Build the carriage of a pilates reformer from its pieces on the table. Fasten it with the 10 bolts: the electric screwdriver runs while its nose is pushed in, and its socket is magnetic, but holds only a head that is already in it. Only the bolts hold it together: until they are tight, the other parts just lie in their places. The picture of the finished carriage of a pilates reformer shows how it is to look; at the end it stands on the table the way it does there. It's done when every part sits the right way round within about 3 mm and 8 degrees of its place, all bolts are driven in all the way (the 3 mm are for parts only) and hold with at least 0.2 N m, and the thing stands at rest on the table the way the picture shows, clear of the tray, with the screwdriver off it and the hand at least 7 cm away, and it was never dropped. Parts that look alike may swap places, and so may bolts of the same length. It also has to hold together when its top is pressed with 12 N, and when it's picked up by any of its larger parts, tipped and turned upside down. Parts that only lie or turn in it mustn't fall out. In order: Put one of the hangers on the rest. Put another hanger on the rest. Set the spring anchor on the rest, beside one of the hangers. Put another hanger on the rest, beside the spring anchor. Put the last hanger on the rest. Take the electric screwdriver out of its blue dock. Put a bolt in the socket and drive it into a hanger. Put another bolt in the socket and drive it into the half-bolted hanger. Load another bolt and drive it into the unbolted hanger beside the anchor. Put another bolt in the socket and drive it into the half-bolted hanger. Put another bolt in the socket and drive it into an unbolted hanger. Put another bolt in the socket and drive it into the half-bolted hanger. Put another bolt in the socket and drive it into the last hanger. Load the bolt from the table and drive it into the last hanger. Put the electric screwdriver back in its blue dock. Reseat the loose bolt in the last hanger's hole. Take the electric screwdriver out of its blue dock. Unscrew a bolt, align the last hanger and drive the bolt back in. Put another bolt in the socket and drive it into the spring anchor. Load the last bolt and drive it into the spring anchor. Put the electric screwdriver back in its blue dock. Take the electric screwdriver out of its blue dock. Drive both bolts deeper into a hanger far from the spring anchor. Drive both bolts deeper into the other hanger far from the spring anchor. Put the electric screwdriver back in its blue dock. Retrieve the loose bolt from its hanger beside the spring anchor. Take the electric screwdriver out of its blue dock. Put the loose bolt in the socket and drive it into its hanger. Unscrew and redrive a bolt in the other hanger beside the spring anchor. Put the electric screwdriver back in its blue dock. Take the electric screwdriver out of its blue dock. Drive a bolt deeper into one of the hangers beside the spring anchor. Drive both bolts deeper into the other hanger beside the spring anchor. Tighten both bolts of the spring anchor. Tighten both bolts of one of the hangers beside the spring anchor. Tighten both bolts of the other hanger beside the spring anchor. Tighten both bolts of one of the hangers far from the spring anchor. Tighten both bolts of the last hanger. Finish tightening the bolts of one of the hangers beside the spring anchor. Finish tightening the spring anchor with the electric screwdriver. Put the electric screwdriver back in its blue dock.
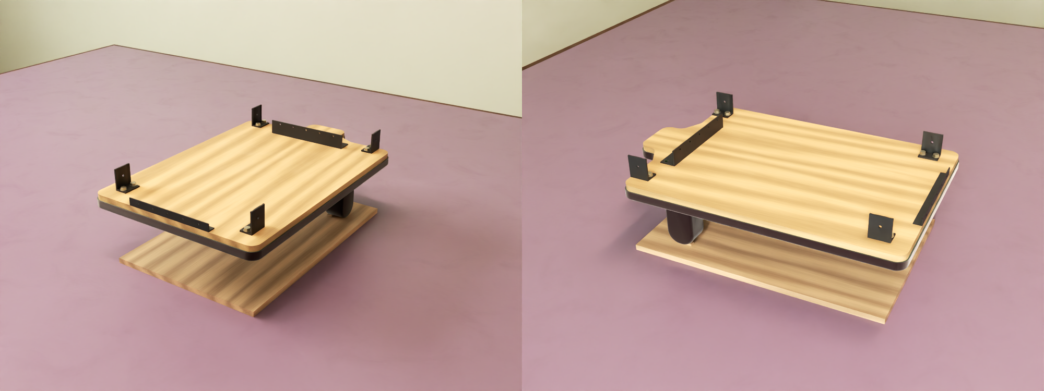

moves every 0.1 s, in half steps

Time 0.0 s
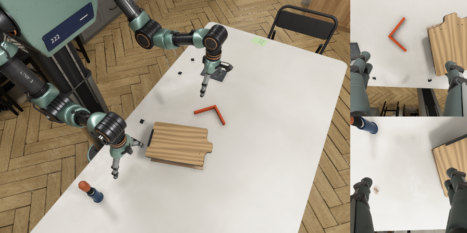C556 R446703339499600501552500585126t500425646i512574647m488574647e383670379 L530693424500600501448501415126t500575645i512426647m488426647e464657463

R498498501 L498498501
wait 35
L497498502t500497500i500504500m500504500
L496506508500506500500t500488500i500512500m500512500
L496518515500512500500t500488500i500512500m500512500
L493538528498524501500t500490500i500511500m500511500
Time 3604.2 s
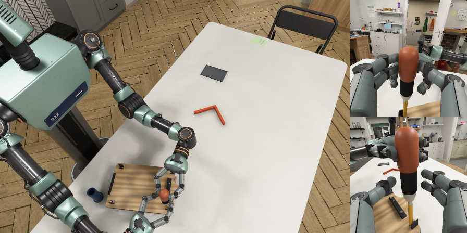C556 R480719305566503575575501434043t500469645i512529646m488530646e378715310 L482707308464500407407496536027t500522644i512478646m488477646e439713411

R496500501 L496500501
R500502503 L498500501
R498502504 L498502504
R498502504 L498502504
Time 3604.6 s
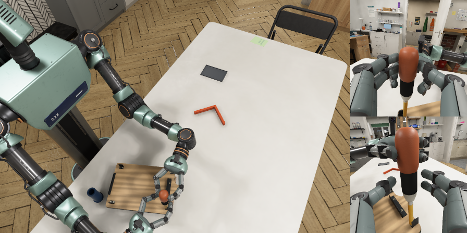C556 R479720305566503575575501434043t500469645i512529646m488530646e377715310 L482707307464500407407496535027t500522644i512478646m488477646e439713411

R497502502t500503500i500498500m500497500 L498504504
R498502501t500505500i500496500m500495500 L498502501
L498500501
Rt500505500i500496500m500495500
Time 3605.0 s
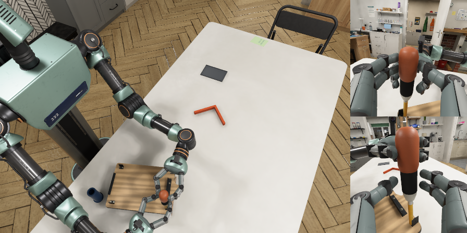C556 R479721305566503575575501434036t500473645i512526646m488526646e377715310 L482708307464500407407496536027t500522644i512478646m488477646e439713411

Rt500505500i500496500m500495500
hold
Rt500504500i500496500m500495500
Rt500504500i500496500m500501500
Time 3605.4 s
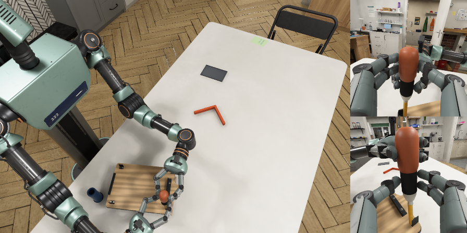C556 R479721305566503575575501434028t500478645i512523646m488522647e378715310 L482708307464500407407496536027t500522644i512478646m488477646e439713411

Rt500499500m500501500
Rt500510496i500493498m500491497
Rt500523490i500483494m500480493
Rt500533482i500475489m500473489
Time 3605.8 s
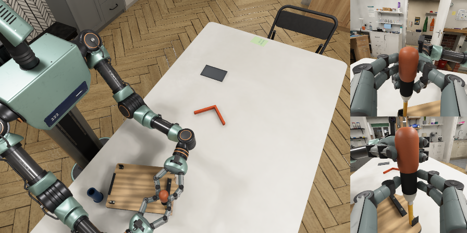C556 R479721305566503575575501434024t500480645i512521646m488521646e378715310 L482708307464500407407496536027t500522644i512478646m488477646e439713411

hold
Ri500475490m500474489
Rm500473489
Rt500531484
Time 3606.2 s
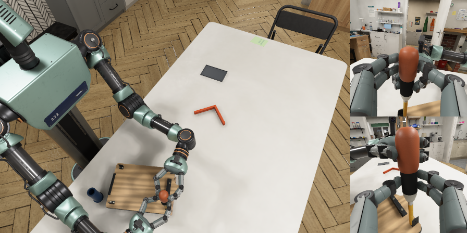C556 R479721305566503575575501434023t500481644i512521646m488521646e377715310 L482708307465500406407496535027t500522644i512478646m488477646e439713411

L498500504
hold
hold
hold
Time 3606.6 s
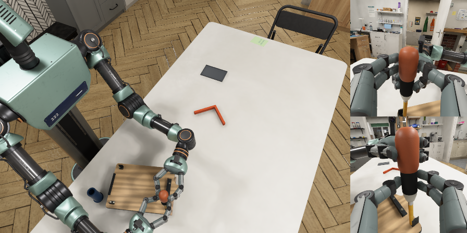C556 R479721305566503575575501434023t500481644i512521646m488521646e377715310 L482708307465500406406496535027t500522644i512478646m488477646e439713411

hold
hold
hold
Ri500475489
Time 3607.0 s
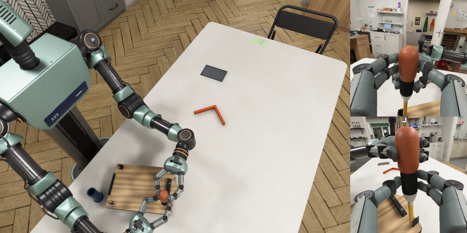C556 R479721305566503575575501434023t500481644i512521646m488521646e377715310 L482708307465500406406496535027t500522644i512478646m488477646e439713411

hold
hold
hold
hold
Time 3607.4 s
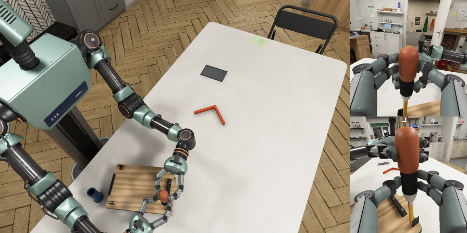C556 R479721305566503575575501434023t500481644i512521646m488521646e377715310 L482709307465500406406496535027t500522644i512478646m488477646e439713411

hold
hold
hold
hold
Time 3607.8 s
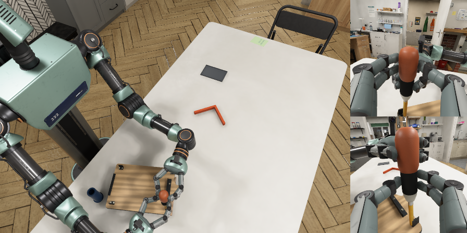C556 R479721305566503575575501434023t500481644i512521646m488521646e377715310 L482709307465500406406496535027t500522644i512478646m488477646e439713411

hold
Rt500530484
hold
hold
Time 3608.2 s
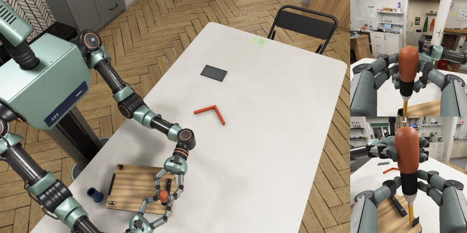C556 R479721305566503575575501434023t500481644i512521646m488521646e377715310 L482708307465500406406496535027t500522644i512478646m488477646e439713411

hold
hold
hold
hold
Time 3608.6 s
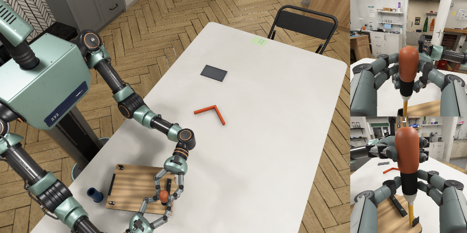C556 R479721305566503575575501434023t500481644i512521646m488521646e377715310 L482709307465500406406496535027t500522644i512478646m488477646e439713411

hold
hold
hold
Ri500474489
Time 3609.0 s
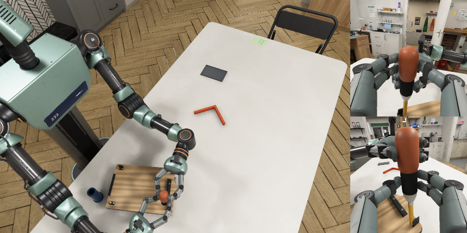C556 R479721305566503575575501434023t500481644i512521646m488521646e377715310 L482709307465500406406496535027t500522644i512478646m488477646e439713411

hold
hold
hold
hold
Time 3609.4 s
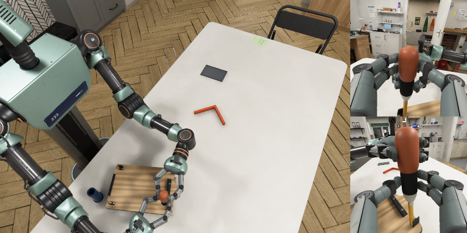C556 R479721305566503575575501434023t500481644i512521646m488521646e377715310 L482709307465500406406496535027t500522644i512478646m488477646e439713411

hold
hold
hold
hold
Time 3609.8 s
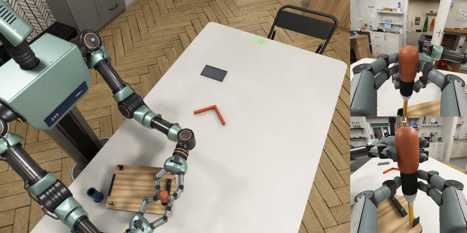C556 R479721305566503575575501434023t500481644i512521646m488521646e377715310 L482709307465500406406496535027t500522644i512478646m488477646e439713411

hold
hold
hold
hold
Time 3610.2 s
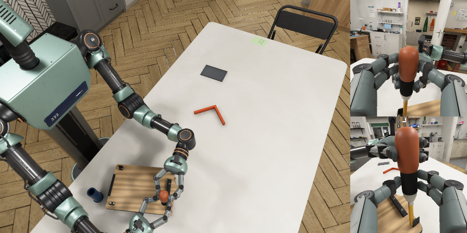C556 R479721305566503575575501434023t500481644i512521646m488521646e377715310 L482709307465500406407496535027t500522644i512478646m488477646e439713411

hold
hold
hold
hold
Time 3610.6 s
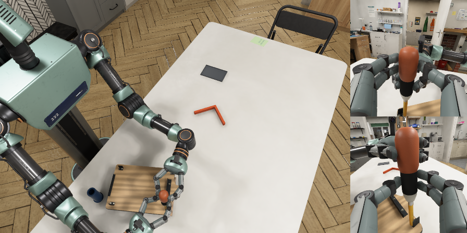C556 R479721305566503575575501434023t500481644i512521646m488521646e377715310 L482709307465500406407496535027t500522644i512478646m488477646e439713411

hold
Rt500530485
hold
hold
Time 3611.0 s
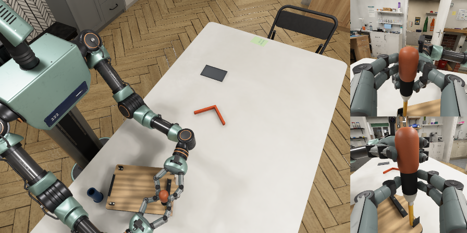C556 R479721305566503575575501434023t500481644i512521646m488521646e377715310 L482709307465500406407496535027t500522644i512478646m488477646e439713411

R497498502
R500504503 L498504501
R500508503 L498508501
R498510504 L500510503
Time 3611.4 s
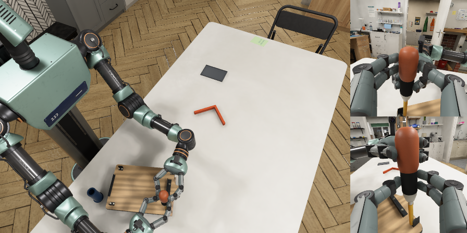C556 R479721305566502575575501434023t500481644i512521646m488521646e378715310 L482709307465500406407496535027t500522644i512478646m488477646e439713411

R498512504 L500510503
L500508503
hold
Li500524491
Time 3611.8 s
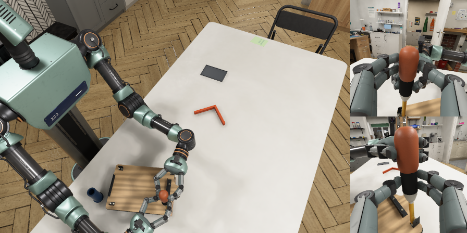C556 R480722305567502575575500433023t500481644i512521646m488521646e378715310 L482710308465499406406497535027t500522644i512478646m488477646e439713411

hold
hold
R497502502 L498502501
R498496504i500474488 L498496501
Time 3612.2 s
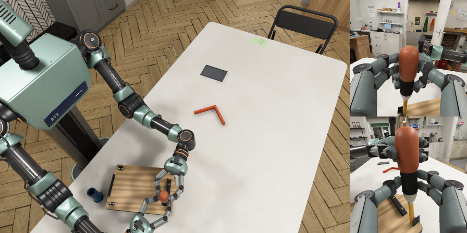C556 R479723305566502575575501434022t500481644i512521646m488521646e378715310 L482710307465499406406497535027t500522645i512478646m488478646e439713411

R498492504 L498492501m500526489
R498492504m500472488 L498492504t500468484
R498494504t500529485 L498492504
hold
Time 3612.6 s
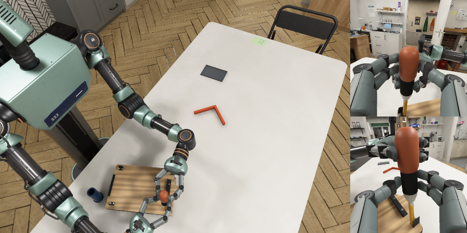C556 R479722305566503575575501434023t500481644i512521646m488521646e377716310 L482710307465500406406496535027t500523645i512478646m488478646e439713411

hold
hold
hold
hold
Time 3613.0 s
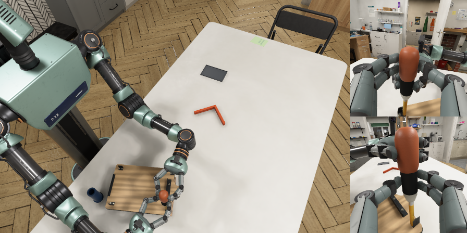C556 R479722305566503575575501434023t500481644i512521646m488521646e377716310 L482709308465500406407496535027t500523645i512478646m488478646e439713411

hold
hold
hold
L498498501
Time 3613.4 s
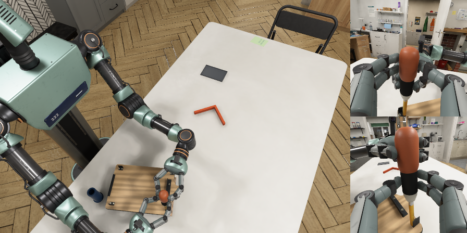C556 R479722305566503575575501434023t500481644i512521646m488521646e377716310 L482709308465500406407496535027t500523645i512478646m488478646e439713411

R497500502 L498500501
R497504502t500529486i500473488 L497504502
R498508504 L498508504
hold
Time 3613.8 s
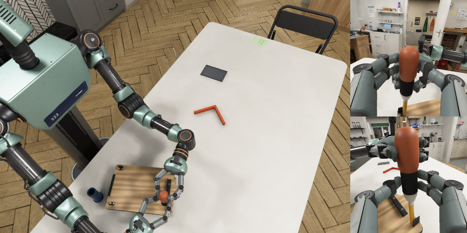C556 R479722305566502575575501434023t500481644i512521646m488521646e378715310 L482710308465500406407497535027t500523645i512478646m488478646e439713411

hold
R500498503 L500498500
R500494503 L500494500
R498492504 L498492501
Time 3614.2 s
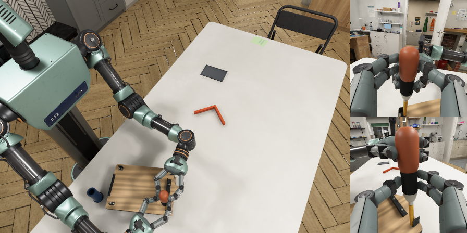C556 R479722305566503575575501434023t500481644i512521646m488521646e378715310 L482710307465500406407496535027t500523645i512478646m488478646e439713411

R498492504
R498490504 L497492502
hold
hold
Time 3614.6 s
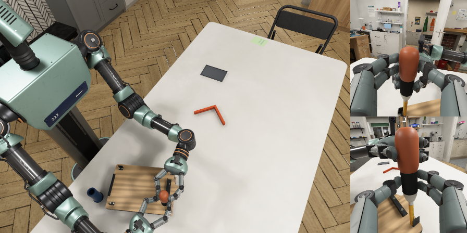C556 R479722305566503575575501434023t500481644i512521646m488521646e377716310 L482709307465500406407496535027t500523645i512478646m488478646e439713411

R498494504 L498496504
hold
Rt500526487i500476489m500475489
R500496503500494500500t500512495i500488496m500488496 L497496502500496500500
